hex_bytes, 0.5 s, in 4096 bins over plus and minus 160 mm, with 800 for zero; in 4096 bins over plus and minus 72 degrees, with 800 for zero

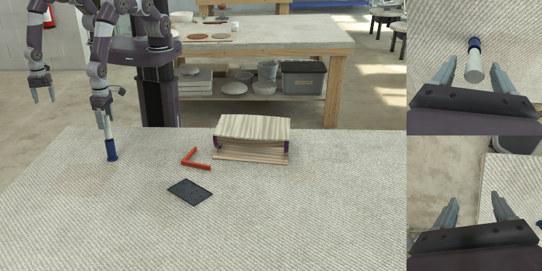R -791 659 1691, 0 100 0, 99 0 12, 68. L -433 662 1416, 0 100 0, -21 0 -98, 70. Base. Camera 841, -2 46 89, 100 4 0

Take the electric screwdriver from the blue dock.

80080080080080080047A7FF8048DE800800800416800800800
